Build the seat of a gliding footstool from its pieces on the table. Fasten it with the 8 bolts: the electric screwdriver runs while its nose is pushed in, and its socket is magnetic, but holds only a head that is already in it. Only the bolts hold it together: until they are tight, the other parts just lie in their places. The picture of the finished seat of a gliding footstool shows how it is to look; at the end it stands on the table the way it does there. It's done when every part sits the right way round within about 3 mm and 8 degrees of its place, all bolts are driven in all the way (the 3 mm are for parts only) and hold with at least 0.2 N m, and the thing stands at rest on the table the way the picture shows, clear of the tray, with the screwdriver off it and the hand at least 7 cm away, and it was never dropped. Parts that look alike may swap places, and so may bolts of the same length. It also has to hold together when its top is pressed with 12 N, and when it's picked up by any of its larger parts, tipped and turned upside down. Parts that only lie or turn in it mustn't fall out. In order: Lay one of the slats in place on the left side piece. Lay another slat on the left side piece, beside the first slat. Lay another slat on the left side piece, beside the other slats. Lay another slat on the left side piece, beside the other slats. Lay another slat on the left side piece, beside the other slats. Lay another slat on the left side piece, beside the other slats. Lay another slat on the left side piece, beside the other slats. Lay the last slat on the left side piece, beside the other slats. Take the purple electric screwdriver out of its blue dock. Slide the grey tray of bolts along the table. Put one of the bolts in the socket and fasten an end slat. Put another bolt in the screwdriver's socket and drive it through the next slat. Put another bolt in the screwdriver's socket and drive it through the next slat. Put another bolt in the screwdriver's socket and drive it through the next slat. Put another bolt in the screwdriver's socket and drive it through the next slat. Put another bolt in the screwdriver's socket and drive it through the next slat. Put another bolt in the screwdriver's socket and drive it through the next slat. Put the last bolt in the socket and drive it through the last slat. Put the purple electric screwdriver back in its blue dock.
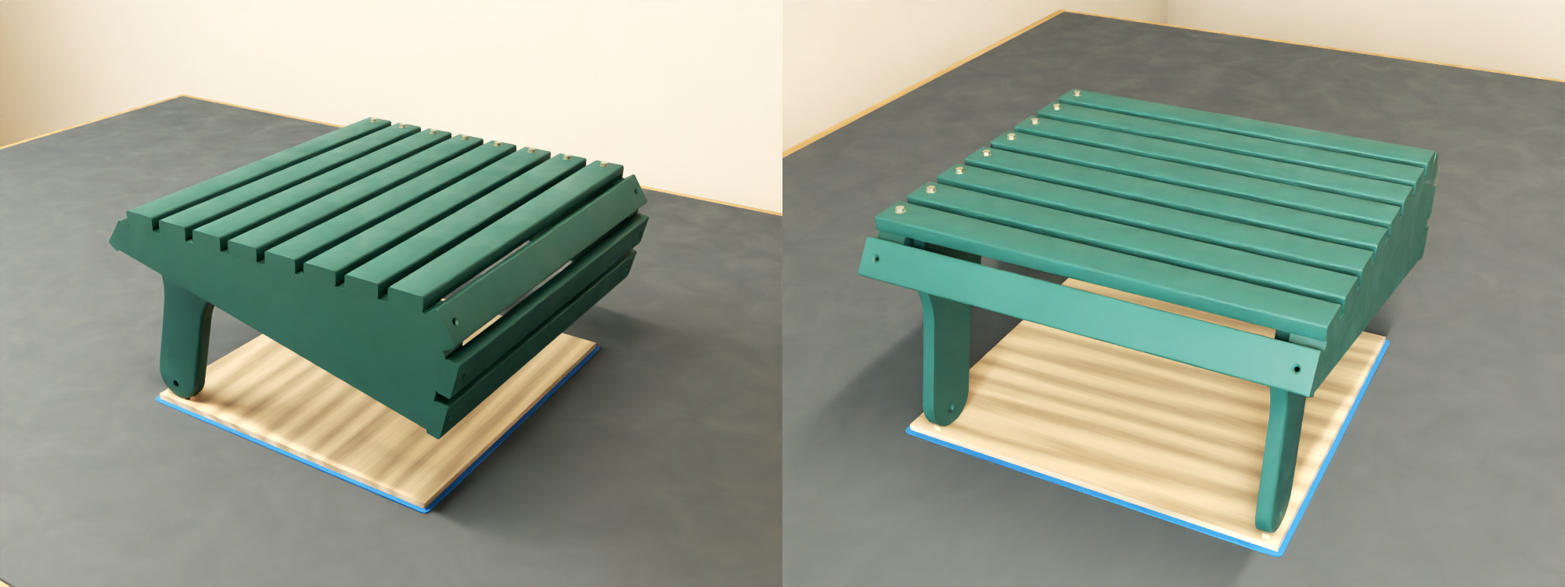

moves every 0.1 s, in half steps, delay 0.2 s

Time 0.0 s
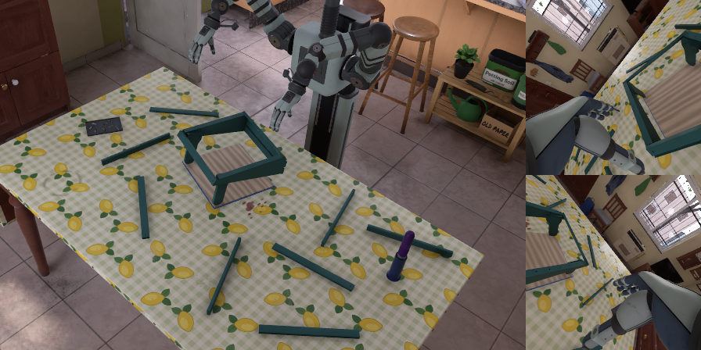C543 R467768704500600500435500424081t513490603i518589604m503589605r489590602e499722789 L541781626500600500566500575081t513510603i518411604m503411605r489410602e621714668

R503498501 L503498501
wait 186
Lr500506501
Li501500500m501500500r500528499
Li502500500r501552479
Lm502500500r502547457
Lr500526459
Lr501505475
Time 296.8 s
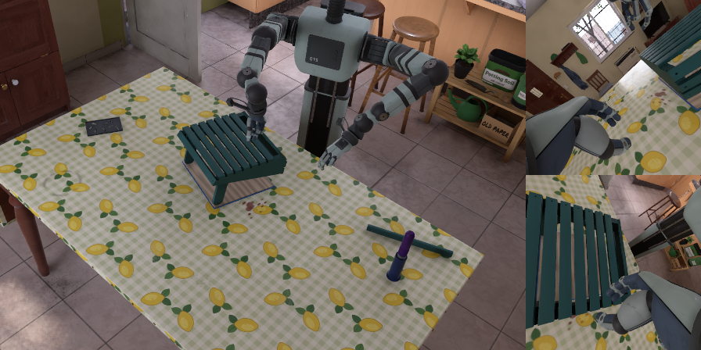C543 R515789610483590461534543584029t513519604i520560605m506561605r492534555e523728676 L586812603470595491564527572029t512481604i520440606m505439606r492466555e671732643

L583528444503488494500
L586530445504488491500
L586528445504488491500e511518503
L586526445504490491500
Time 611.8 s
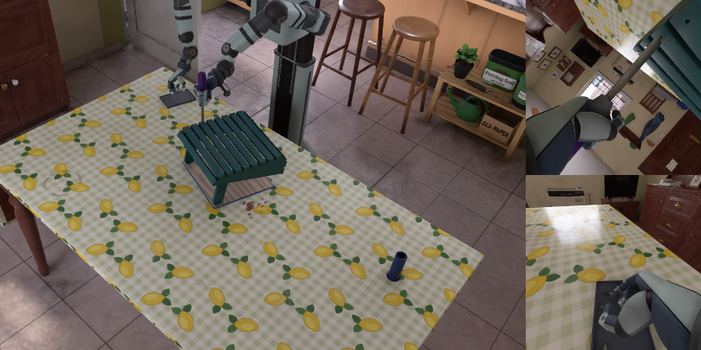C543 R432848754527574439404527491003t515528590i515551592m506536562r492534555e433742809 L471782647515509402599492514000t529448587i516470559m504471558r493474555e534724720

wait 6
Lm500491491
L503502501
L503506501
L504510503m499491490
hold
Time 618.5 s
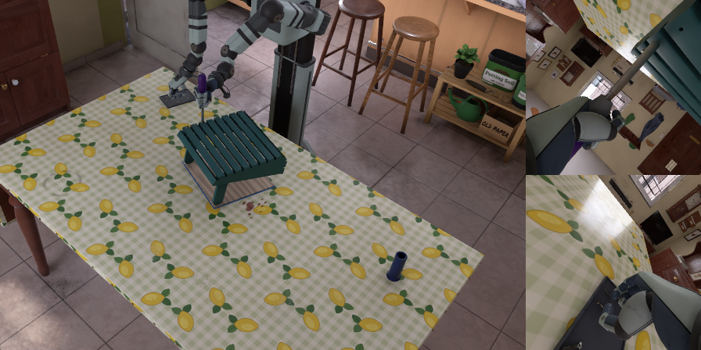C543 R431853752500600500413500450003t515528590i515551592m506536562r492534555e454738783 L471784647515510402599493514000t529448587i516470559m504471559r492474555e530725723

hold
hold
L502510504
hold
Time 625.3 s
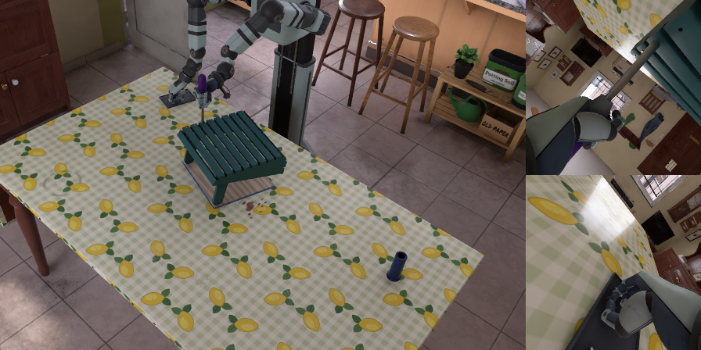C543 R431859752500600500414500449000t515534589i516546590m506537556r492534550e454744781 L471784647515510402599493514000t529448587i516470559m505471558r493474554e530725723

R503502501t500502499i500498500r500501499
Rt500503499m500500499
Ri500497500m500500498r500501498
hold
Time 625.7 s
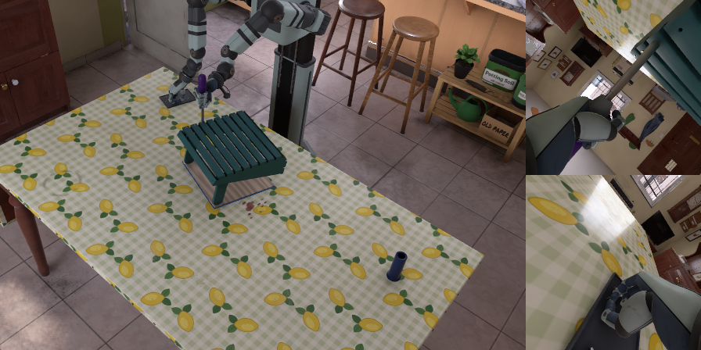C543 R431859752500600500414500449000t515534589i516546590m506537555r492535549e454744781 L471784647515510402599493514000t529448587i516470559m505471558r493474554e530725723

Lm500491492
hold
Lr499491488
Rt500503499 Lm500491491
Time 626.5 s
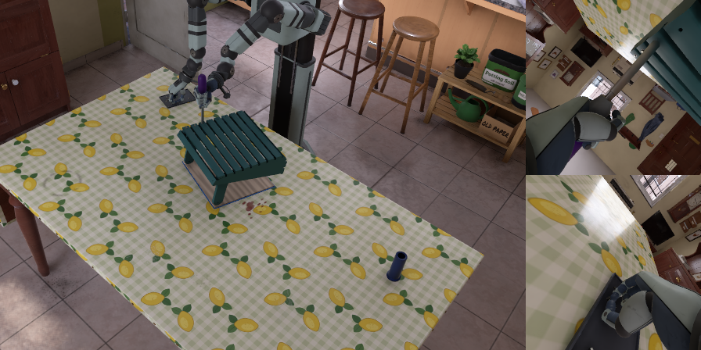C543 R431859752500600500414500449000t515534589i516546590m506537553r492536547e454744781 L471784647515510402599493514000t529448587i516470559m505471559r492474554e530725723

R501494502 L502492504
R503490501t501503499i501496498 L503488505
R503484501t501504499 L504482507
R502480504t501504498 L504478512
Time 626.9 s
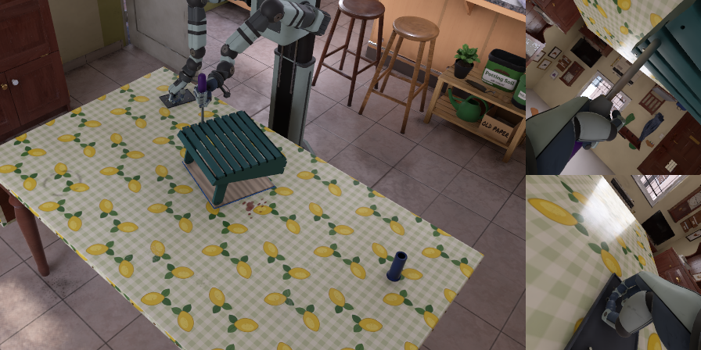C543 R431859752500600500414500449000t515534589i516545591m506538552r492536547e454743782 L471784647515510402599492514000t529448587i516470559m505471559r492474554e530724723

R502480504 L505482513
R502488504
L502496504
hold
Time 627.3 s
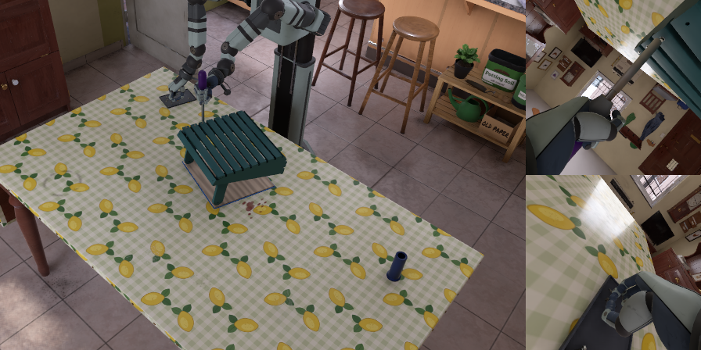C543 R431855752500600500414500449000t515535590i516545591m506538552r492536547e454740782 L471781649515509401599492514000t529448587i517470559m505471559r492474554e531722725

hold
hold
hold
hold
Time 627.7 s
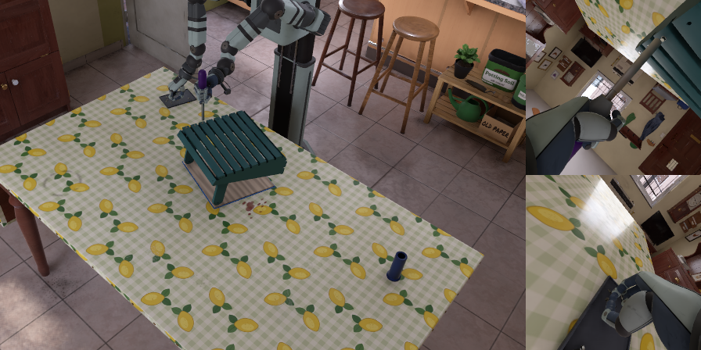C543 R431855752500600500414500449000t515535590i516545591m506538552r492536547e454740782 L471781649515509401599492514000t529448587i517470559m505471559r492474554e531721725

hold
Lr499491489
Li502492488
hold
hold
Li501492488
Lm500491490
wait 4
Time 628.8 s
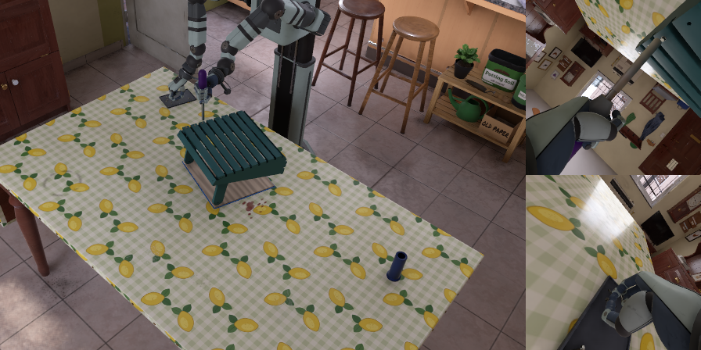C543 R431855752500600500414500449000t515535590i516545591m506538552r492536547e454740782 L471780649515509401599492514000t529448587i517470559m505471558r492474554e531721725

hold
Rt501506497i501494496m500499501 L502494504
Rt502511494i502489493r500500501 L502480504
Rt503515491i503486490 L499466507504500500500
Rr499500500 L495468521514500501500
Rt503515490r500500499 L491482534525502500500
Rm500500499 L484508550533500503500
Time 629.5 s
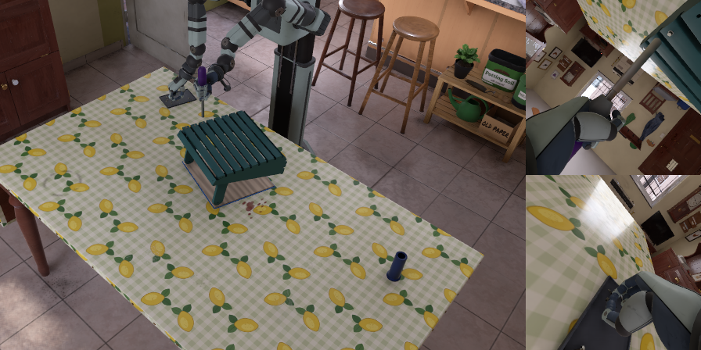C543 R431855752500600500414500449000t515535590i516545591m506537553r492536548e454740782 L470776650515511402599492514000t529448587i517470559m505471558r492474554e532719726

R503496501 L477530562537498505500i501492488
R500484500 L471552572536498508500
R499476498501498497500 L471562577535498511500e484526495
R499480498504500491500 L470568575533496512500m500491491
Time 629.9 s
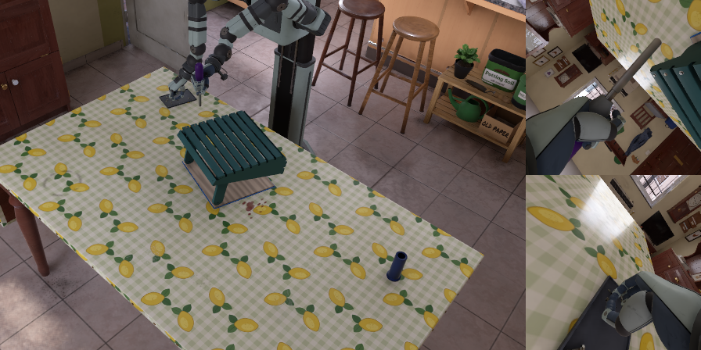C543 R431855752500600500414500449000t515535590i516545591m506537553r492536547e454740782 L466781661514534407599491512000t529448587i517470559m505471558r492474554e533715728

R496488497508500485500 L469570569532496512500
R491494496511502478500 L467574565530496513500
R486496494511502474500 L466576564530496513500r499491488
R486496494508502473500 L469578564528496514500
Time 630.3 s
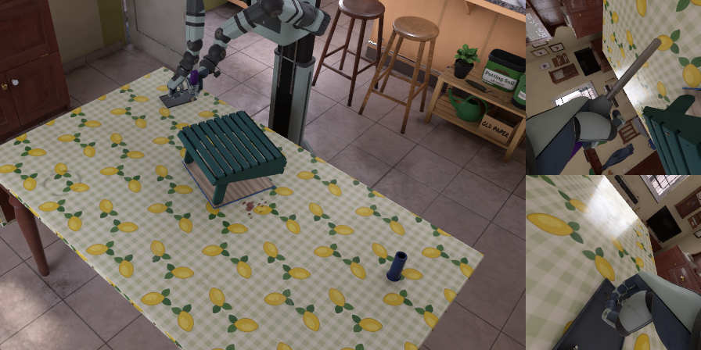C543 R430851751508600504414509449000t515535590i516545591m506537552r492536547e453735784 L459796676513555418599496513000t529448587i517470559m505471558r492474554e530720727

R483494498506504474500 L472582565529496516500
R479492502504504473500 L472580565530496518500e481564490
R475490509498506471500 L470578562529496521500
R475488518492506473500 L468576558530496522500
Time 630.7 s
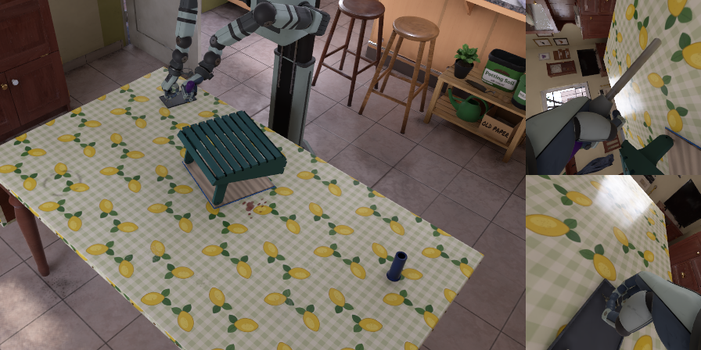C543 R427851750527596509417529453000t515535590i516545591m506537552r492536547e448735789 L452814690508572431599504516000t529448587i517470559m505471558r492474554e524730727

R475486525488506477500 L469574556531496524500
R480488527483506482500 L472568554531496524500
R487488523482506487500 L476562549531496524500
R495488516482504492500 L480556543531498524500
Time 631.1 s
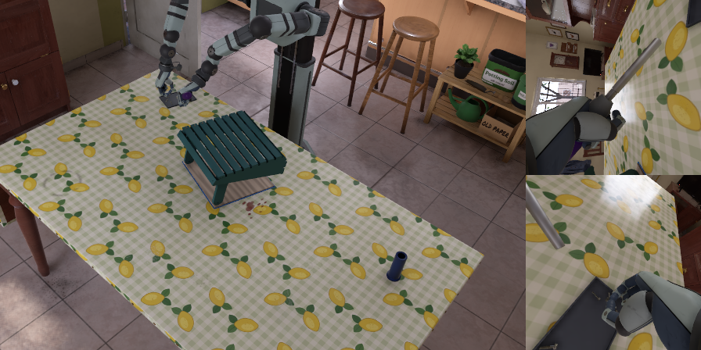C543 R422848754545589502421541454000t515535590i516545591m506537552r492536547e441736799 L445831702498586449596515522000t529448587i517470559m505471558r492474554e521743726

R501490506486502494500 L483552536529498525500
R508492493491502496500 L487544530527498524500
R513494486 L489538526523498522500
R512496489 L491530521518498517500
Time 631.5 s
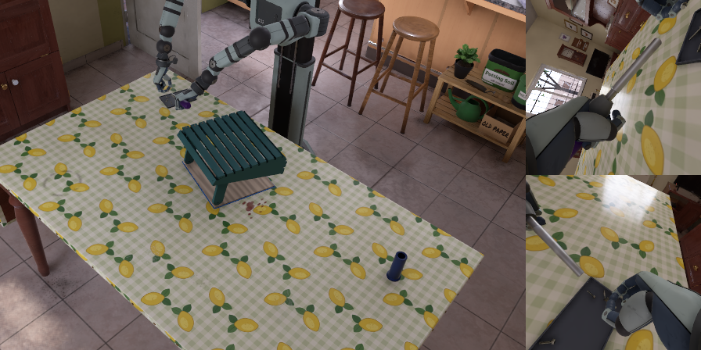C543 R421846756550586491422540451000t515535590i516545591m506537552r492536547e435736808 L439844712484593468592526528000t529448587i517470559m505471558r492474554e521754724

L494526522515500515500i500492488
L494520522510500510500
L497516520506500506500
L499508512r500491488
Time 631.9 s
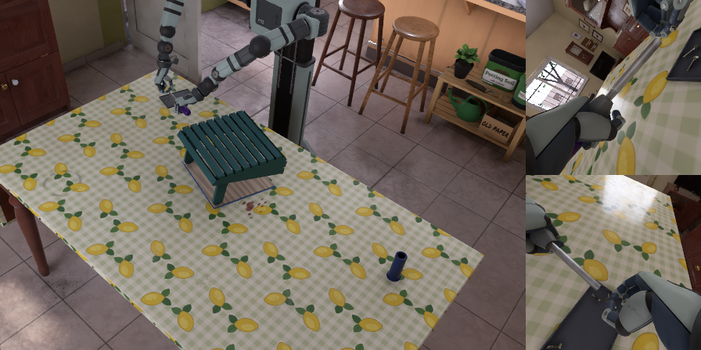C543 R422846754551586490423540451000t515535590i516545591m506537552r492536547e436736808 L436851716473594480589533533000t529448587i516470559m505471558r492474554e522763723

R503498501498500501500 Li501492488
hold
hold
hold
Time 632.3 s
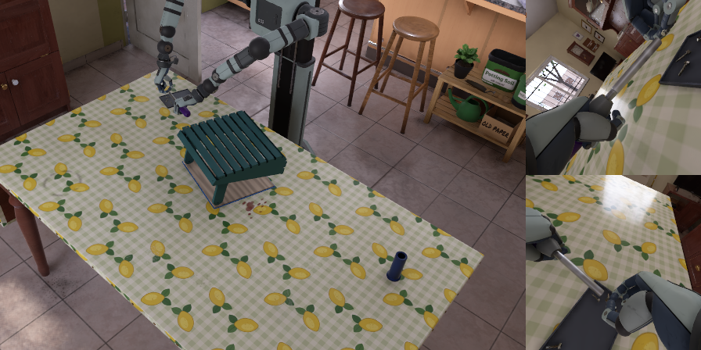C543 R422846754550586489422540451000t515535590i516545591m506537552r492536547e435736808 L436853718471594481588534534000t529448587i516470559m505471558r493474554e522766724

hold
hold
hold
hold
Ri504485489 Li502492488
hold
hold
hold
hold
Lr499491488
hold
Li501492488
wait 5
R502498499
R501500497501504502500
R503500496500504504500
R504500498
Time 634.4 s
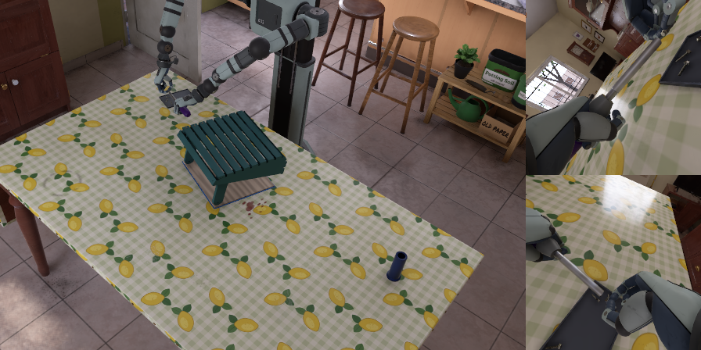C543 R422846754550586489422540451000t515535590i516545591m506537552r492536547e435736808 L436853718471594481588534534000t529448587i517470559m505471558r492474554e522765724

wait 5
Li500492488
Rt502515491
hold
hold
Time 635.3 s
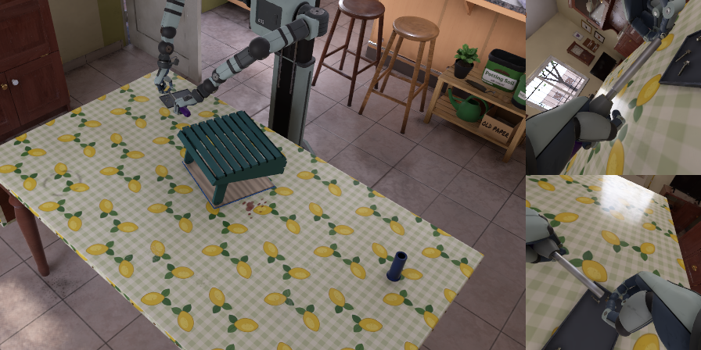C543 R422847753549587489421538452000t515535590i516545591m506537552r492536547e436736807 L436853718471594481588534534000t529448587i516470559m505471558r492474554e522765724

hold
Li501492488
hold
hold
Lr499491489
hold
hold
Li502492488
hold
hold
Lm500491492
hold
hold
hold
Lm500491491
Li501492488r499491488
hold
hold
hold
hold
Ri504485488
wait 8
Lr500491488
hold
hold
hold
Li500492488
hold
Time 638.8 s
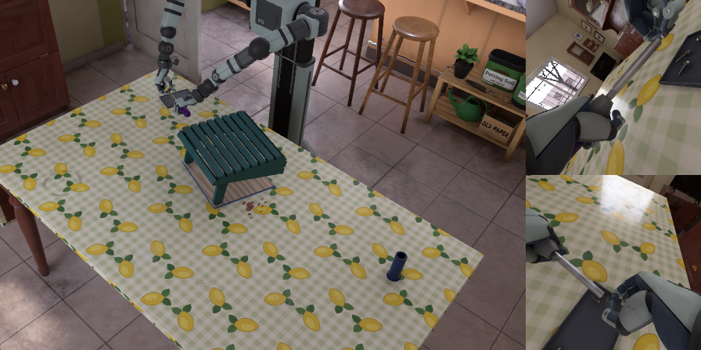C543 R422847753549587489421538452000t515535590i516545592m506537552r492536547e436736807 L436853718471594481588534534000t529448587i516470559m505471559r493474554e522765724

hold
Lr499491488
Lm500491490
Li501492488
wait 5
Li502492488m500491491
hold
hold
R505496497499502507500
R508494493499504514500
R508494493498504513500
R506496494
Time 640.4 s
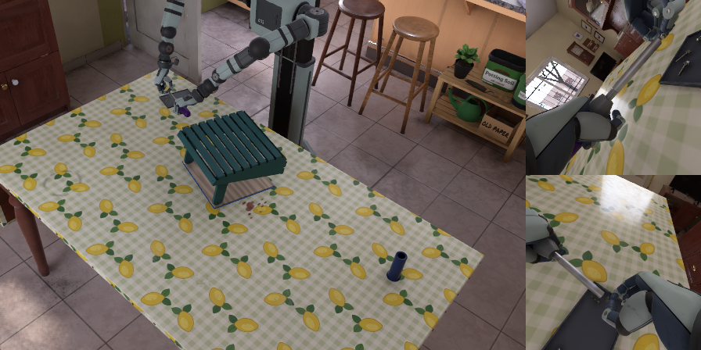C543 R422847753547587488420537453000t515535590i516545592m506537552r492536547e436736807 L436853718471594481588534534000t529448587i517470559m505471558r492474554e522765724

R504498495
R505498497
hold
R504496498 Li501492489
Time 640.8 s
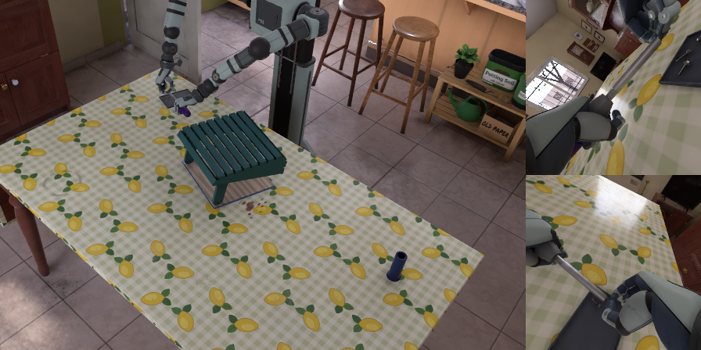C543 R423846752542590487417532454000t515535590i516545592m506537552r492536547e437735805 L436853718471594481588534534000t529448587i517470559m505471558r492474554e522765724

R504496498
hold
R504498498
hold
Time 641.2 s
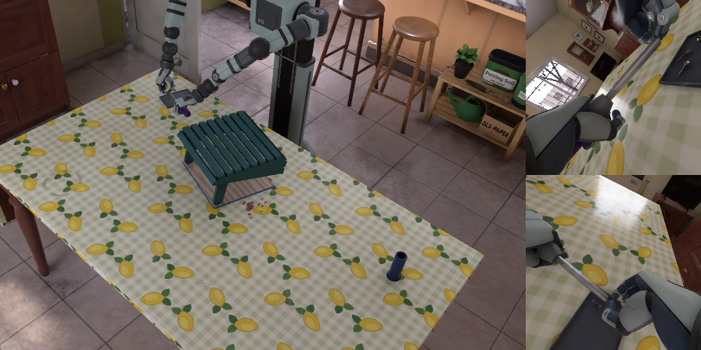C543 R423846751542590487417532454000t515535590i516545592m506537552r492536547e437735805 L436853718471594481588534534000t529448587i517470559m505471558r492474554e522765724

R503498501
hold
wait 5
Li500492488
hold
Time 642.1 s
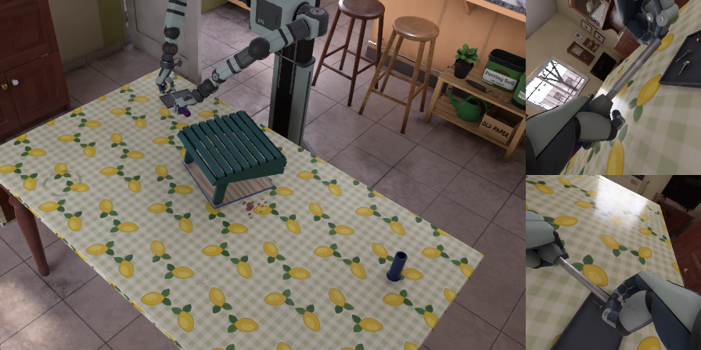C543 R423846751542590487417532454000t515535590i516545591m506537552r492536547e437735805 L436853718471594481588534534000t529448587i516470559m505471558r492474554e522766724

R503498501501500497500
R503498501505498493500
R500498500505498488500 Li501492488
R502498499507498487500
R503496501504500491500
R503496501503500496500
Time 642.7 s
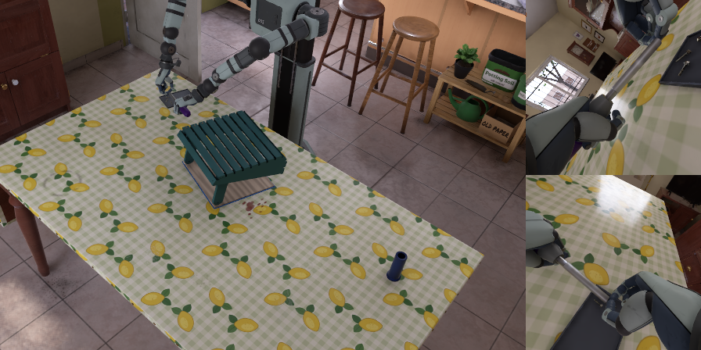C543 R423846751547588489420537454000t515535590i516545591m506537552r492536547e437735805 L436853718471594481588534534000t529448587i516470559m505471558r492474554e522766724

R503496501497500506500
R504496500491502516500
R505496502488504525500
R505496502486504528500t503514490
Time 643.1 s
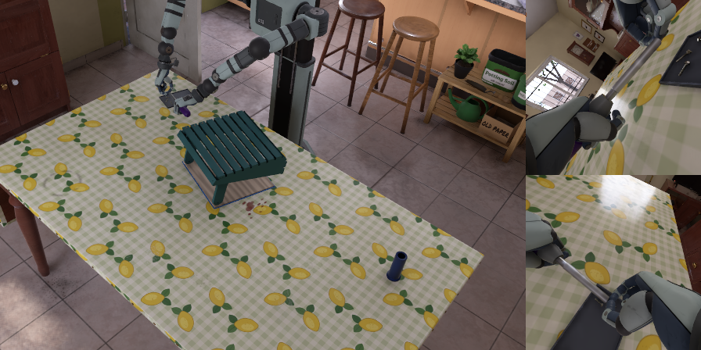C543 R423846751549587491421540454000t515535590i516544591m506537552r492536547e437736805 L436853718471594481588534534000t529448587i516470559m505471558r492474554e522765724

R504498500489502522500
Li502492488
R502498499503500494500
R500498500508498482500
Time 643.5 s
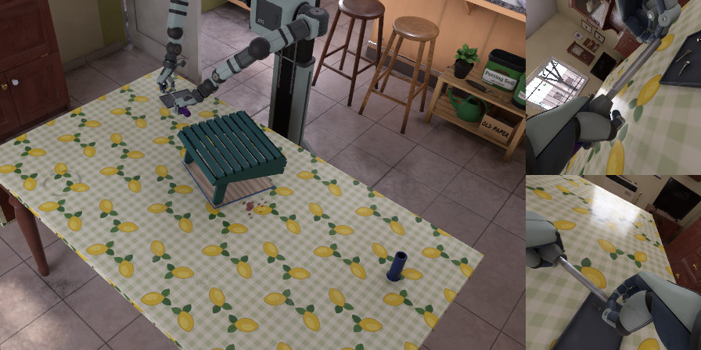C543 R423846751533592482414522453000t515535590i516544591m506537552r492536547e438734805 L436853718471594481588534534000t529448587i516470559m505471558r492474554e522765724

R502498499508498482500
hold
hold
hold
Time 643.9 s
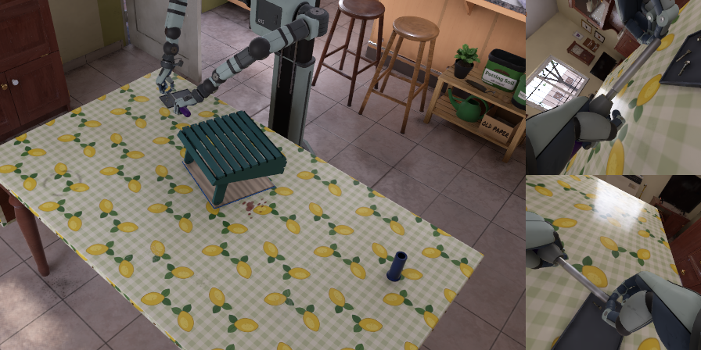C543 R423846751541590486417531454000t515535590i516544591m506537552r492536547e437735805 L436853718471594481588534534000t529448587i517470559m505471558r492474554e522766724

hold
hold
Li501492488
Lm500491492
hold
hold
hold
hold
hold
Lm500491491
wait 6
Rt503515490i503486489
hold
hold
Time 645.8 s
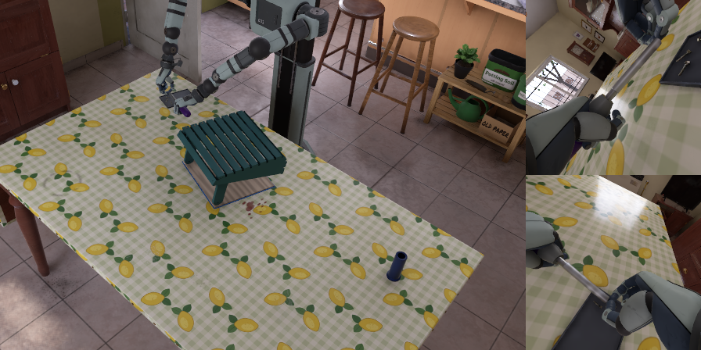C543 R423846751542590486417532454000t515535590i516544591m506537552r492536547e437735805 L436853718471594482588534534000t529448587i517470559m505471558r492474554e522765724

Ri503486489 Li500492488
Rt502508495i502492495
Rt500501500i500499500
Rt500499500i500501500
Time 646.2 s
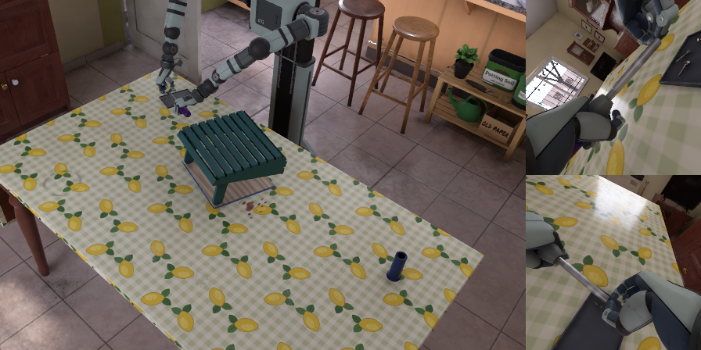C543 R423846751542590486417532454000t514535590i516544591m506537552r492536547e437735805 L436853718471594482588534534000t529448587i516470559m505471558r492474554e522765724

hold
Rt500499500i500501500 Li501492488
Rt500498500i500502500
Rt501494500i500505500
Ri500506500m500499504r500499504
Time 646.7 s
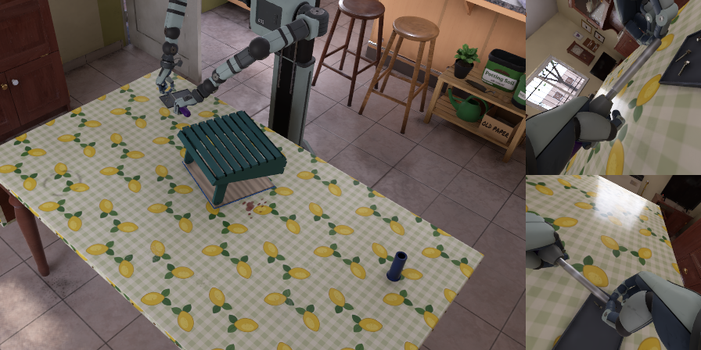C543 R423846751542590486417532454000t514534591i516545591m506537552r492536547e437735805 L436853718471594481588534534000t529448587i516470559m505471559r492474554e522766724

Ri499505500m500499507r500498505
Rt500498500i499501500m500499507r500498506
Rm500500505r500499505 Li502492488
Rm499501503
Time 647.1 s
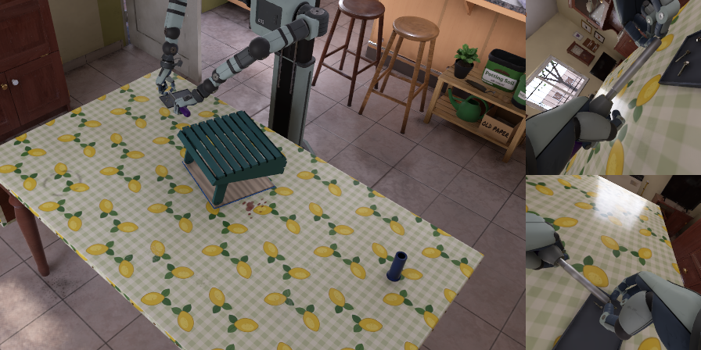C543 R423846751542590486417532454002t515529591i515551591m506536556r492535550e437735805 L436853718471594481588534534000t529448587i516470559m505471558r492474554e522766724

Rm499500502
Rm500500502
Rm500500501
hold
hold
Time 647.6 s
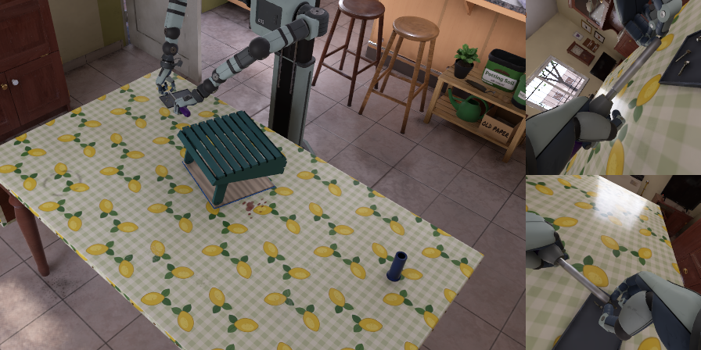C543 R423846751542590486417532454003t515528591i515551592m505536562r492534555e437735805 L436853718471594481588534534000t529448587i517470559m505471558r492474554e522765724

hold
hold
hold
hold
Lr499491489
Li501492488
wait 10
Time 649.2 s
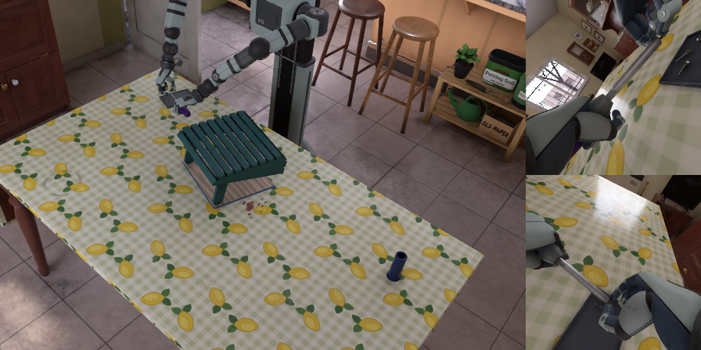C543 R423846751542590486417532454003t515528591i515551592m505536562r492534555e437735805 L436853718471594481588534534000t529448587i517470559m505471559r492474554e522766724

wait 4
Li500492489
Lm499491490
hold
hold
hold
Li501492488m500491491
hold
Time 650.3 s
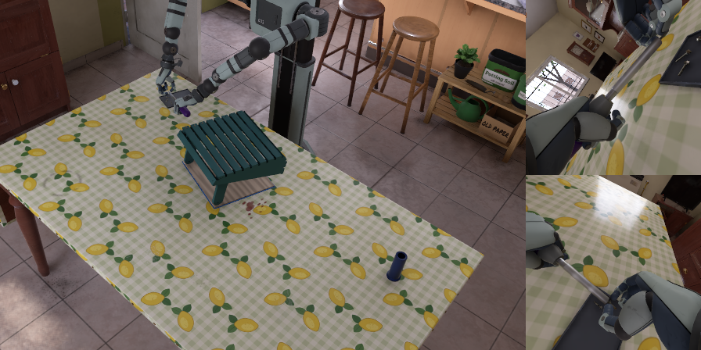C543 R423846751542590486417532454003t515528591i515551592m505536562r492534555e437735805 L436853718471594481588534534000t529448587i516470559m504471558r492474554e522766724

hold
Li502492488m501491491
hold
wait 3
L508494493r500491488
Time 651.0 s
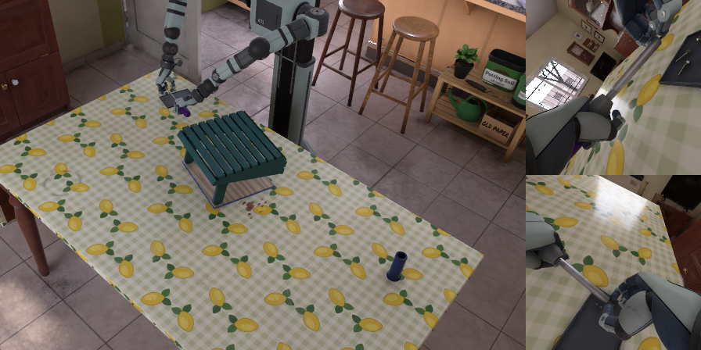C543 R423846751542590486417532454003t515528591i515551592m505536562r492534555e437735805 L436853718471594481588534534000t529448587i517470559m505471558r492474554e522766724

L515492481
L523488463497500499500
L531478452493500495500r499491488
L535464447484500491500
L536452449475500486500
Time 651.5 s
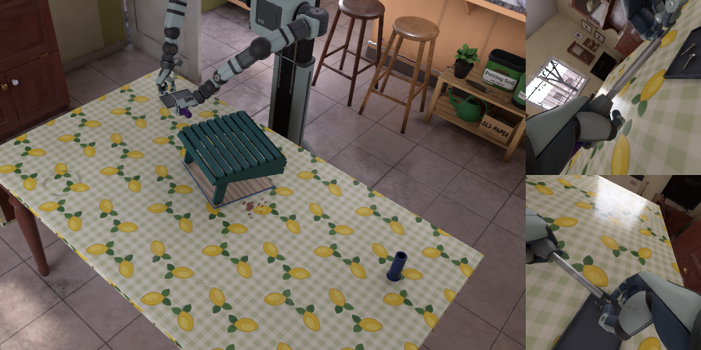C543 R423846751542590486417532454003t515528591i515551592m505536562r492534555e437735805 L438852714471594481588534533000t529448587i517470559m505471558r493474554e523764722

L537440451471500484500m499491491
L537430451467500481500
L538422448467500481500
L538418448470500482500i501492489e514438497
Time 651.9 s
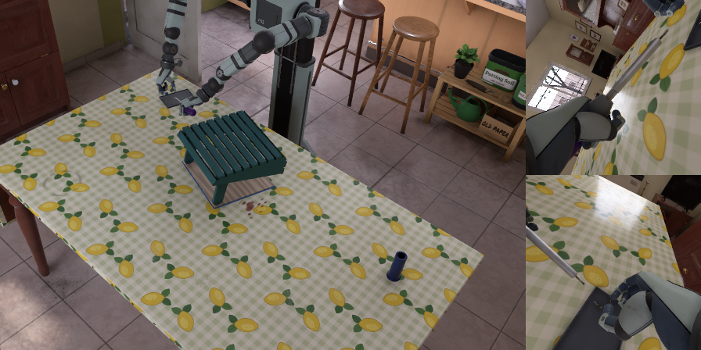C543 R423846751542590486417532454003t515528591i515551592m505536562r492534555e437735805 L445843703479592466591531528000t529448587i517470559m505471558r492474554e526753719

L540416447471498484500
L540416449471498484500m500491491
L540414451473500483500
L542414452474500485500
